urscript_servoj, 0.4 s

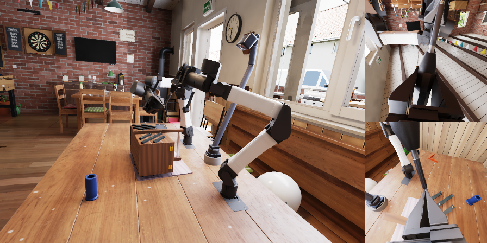R joints 28 13 76 71 28 98, 307 22 323, -26 86 -44, 89 39 23, 1. L joints 36 -37 113 3 58 -8, 261 52 439, 36 -91 18, 88 40 25, 34. Camera 474 923 483, -28 -93 -24, -96 27 7
servoj([0.4811, 0.2191, 1.3241, 1.2343, 0.4909, 1.7184]) # right
rq_move(250) # right
servoj([0.6200, -0.6495, 1.9645, 0.0463, 1.0093, -0.1475]) # left
rq_move(139) # left

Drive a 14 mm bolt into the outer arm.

servoj([0.4811, 0.2191, 1.3239, 1.2348, 0.5127, 1.7184]) # right
rq_move(255) # right
servoj([0.6159, -0.6515, 1.9645, 0.0471, 1.0093, -0.1476]) # left
rq_move(178) # left
